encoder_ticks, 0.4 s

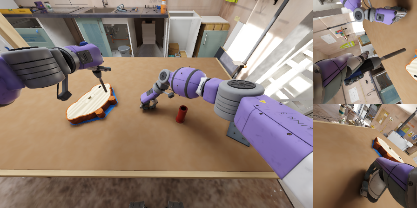R joints 102 9 -95 48 119 -57 -75, 562 44 756, 0 -1 -100, -18 98 -1, 0, tips 18 36 105, 19 58 107, 7 43 69, -10 40 61. L joints 124 71 -96 130 18 -56 2, 582 261 1052, 77 54 -33, -56 83 4, 0, tips 64 -97 79, 21 -40 84, 5 -35 74, -11 -33 67. Torso joints 381. Base. Head 0 50. Camera 179 0 1255, 64 0 -77, 0 -100 0
3207,2152,966,2597,3400,1394,1193,0,18,36,105,19,58,107,7,43,69,-10,40,61,3464,2852,950,3527,2255,1411,2070,0,64,-97,79,21,-40,84,5,-35,74,-11,-33,67,381,0,0,2048,2048,2616

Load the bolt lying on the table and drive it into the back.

3209,2157,965,2608,3398,1396,1199,0,18,38,106,19,55,108,6,43,73,-10,40,64,3466,2852,951,3527,2260,1411,2068,0,64,-96,79,22,-40,79,5,-36,69,-11,-35,64,381,0,0,2048,2048,2616
